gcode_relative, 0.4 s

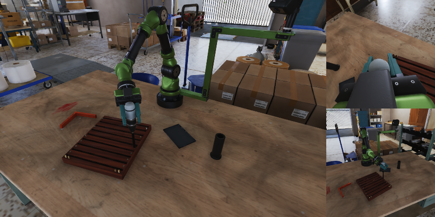R 486 103 199, 57 58 -58, 71 -70 0, 41. Camera 871 459 586, -72 -42 -54, -51 86 1

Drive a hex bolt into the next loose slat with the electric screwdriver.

G91 G1 X0.0 Y0.0 Z0.0 A0.0 B0.0 C0.0 S31.6
